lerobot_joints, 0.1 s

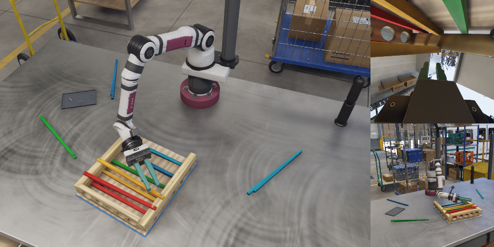R joints 21 65 95 80 89 -9, 542 36 861, 65 74 -15, -76 65 -3, 19. Camera 1027 354 1741, -63 -26 -73, -36 93 -2
{"j1.pos": 20.8, "j2.pos": 65.1, "j3.pos": 94.5, "j4.pos": 80.4, "j5.pos": 89.4, "j6.pos": -8.5, "grip.pos": 24}

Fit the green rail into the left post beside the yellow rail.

{"j1.pos": 26.6, "j2.pos": 64.4, "j3.pos": 86.2, "j4.pos": 65.6, "j5.pos": 89.6, "j6.pos": 1.4, "grip.pos": 23}
